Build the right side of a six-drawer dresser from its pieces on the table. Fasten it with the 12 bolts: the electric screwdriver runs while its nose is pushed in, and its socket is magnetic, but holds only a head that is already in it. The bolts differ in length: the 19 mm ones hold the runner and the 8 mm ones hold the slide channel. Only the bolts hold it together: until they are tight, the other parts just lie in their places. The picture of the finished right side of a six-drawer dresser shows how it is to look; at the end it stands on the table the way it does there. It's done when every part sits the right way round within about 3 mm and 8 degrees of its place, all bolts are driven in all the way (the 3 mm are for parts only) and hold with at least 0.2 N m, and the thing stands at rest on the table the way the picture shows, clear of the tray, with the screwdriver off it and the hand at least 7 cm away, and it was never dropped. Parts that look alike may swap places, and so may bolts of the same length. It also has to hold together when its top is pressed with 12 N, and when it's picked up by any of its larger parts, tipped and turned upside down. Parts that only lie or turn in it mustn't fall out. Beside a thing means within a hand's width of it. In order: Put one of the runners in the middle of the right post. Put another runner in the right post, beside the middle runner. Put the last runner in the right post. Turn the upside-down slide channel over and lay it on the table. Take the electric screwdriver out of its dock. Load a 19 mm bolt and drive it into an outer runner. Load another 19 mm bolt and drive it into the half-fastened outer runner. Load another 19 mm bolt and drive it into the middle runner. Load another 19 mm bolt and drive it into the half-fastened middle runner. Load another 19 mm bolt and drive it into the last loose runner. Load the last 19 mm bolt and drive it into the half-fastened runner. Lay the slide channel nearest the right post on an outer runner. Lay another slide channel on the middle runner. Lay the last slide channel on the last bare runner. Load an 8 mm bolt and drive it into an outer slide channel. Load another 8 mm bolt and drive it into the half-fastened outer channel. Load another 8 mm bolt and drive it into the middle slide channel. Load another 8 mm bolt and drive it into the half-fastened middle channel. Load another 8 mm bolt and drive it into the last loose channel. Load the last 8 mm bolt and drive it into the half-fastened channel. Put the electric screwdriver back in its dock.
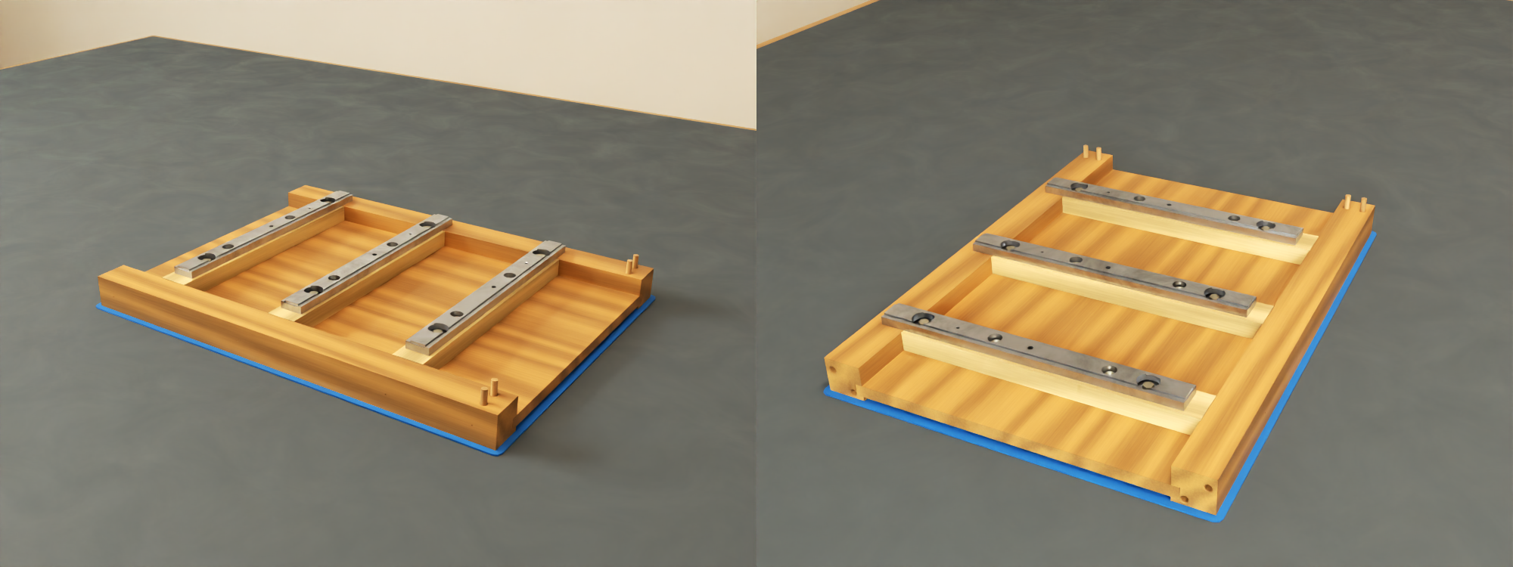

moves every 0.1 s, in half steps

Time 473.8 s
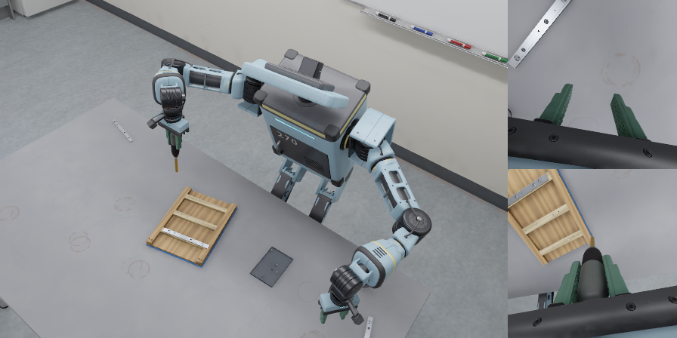C545 R447797575500600500419500559031e438766648 L589844430500600501402500480057e646786482

L594504455500550500503
L592504459500548500500
L585502462498546500500
L566500468498536500500
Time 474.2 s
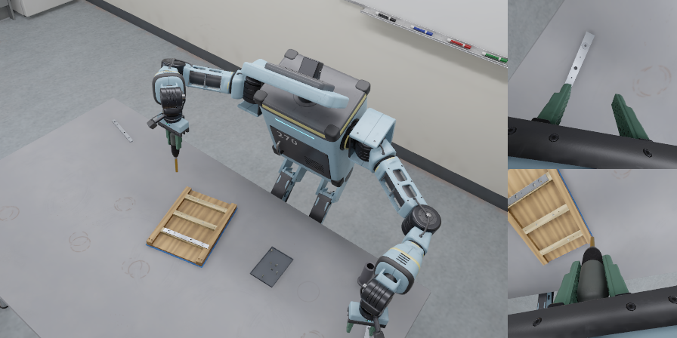C545 R447797575500600500419500559031e438766648 L609844421500600500401500517060e653784484

L545500477500524500500
L522500489500514500500
L506500497
hold
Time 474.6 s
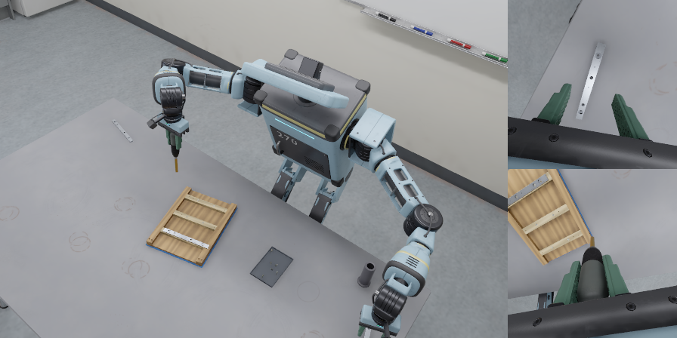C545 R447797575500600500419500559031e437766648 L615844418499600500404499528060e654784485

hold
hold
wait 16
L501508504500502500494
L504526513500504500500
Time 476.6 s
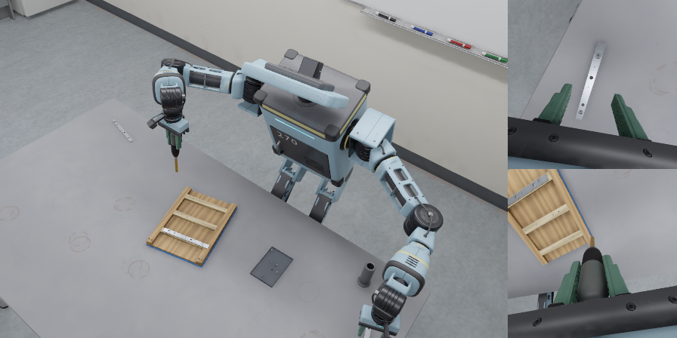C545 R447797575500600500419500559031e438766648 L615845418500600500404500529054e654784485

L509546521500506500491
L513566526500508500500
L511574526500506500500
L506566517500504500500e503514504
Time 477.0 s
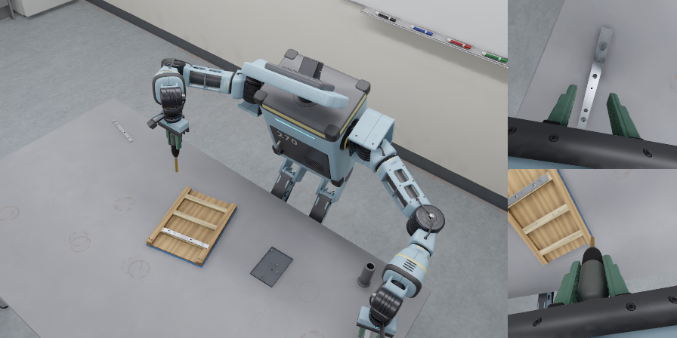C545 R447797575500600500419500559031e438766648 L617858424500600500406500533045e658788487

L503548506
L500528500
L500514500
L500506500
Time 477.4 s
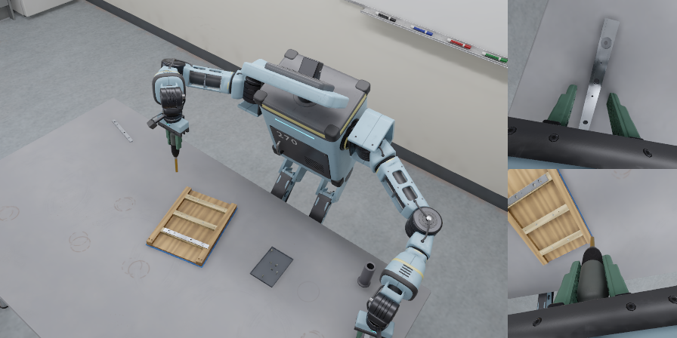C545 R447797575500600500419500559031e437766648 L618866424500600501406500534045e657789487

hold
hold
hold
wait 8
L500500500500500500460
